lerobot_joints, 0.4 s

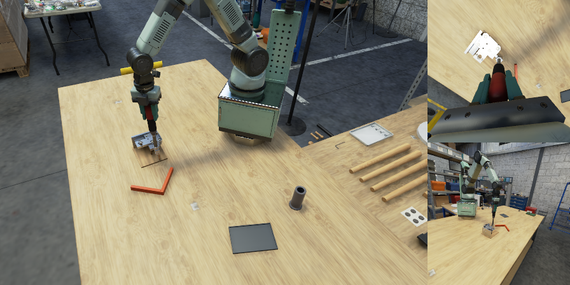R joints 43 28 -1 114 -1 40 -55, 308 -328 233, -2 0 -100, -20 98 0, 31. Camera 1030 166 841, -71 -24 -66, -32 95 1
{"j1.pos": 42.6, "j2.pos": 27.5, "j3.pos": -1.1, "j4.pos": 114.2, "j5.pos": -0.8, "j6.pos": 39.5, "j7.pos": -54.6, "grip.pos": 33}

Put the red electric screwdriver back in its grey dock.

{"j1.pos": 42.8, "j2.pos": 27.8, "j3.pos": -0.9, "j4.pos": 114.6, "j5.pos": -1.0, "j6.pos": 38.7, "j7.pos": -55.4, "grip.pos": 0}
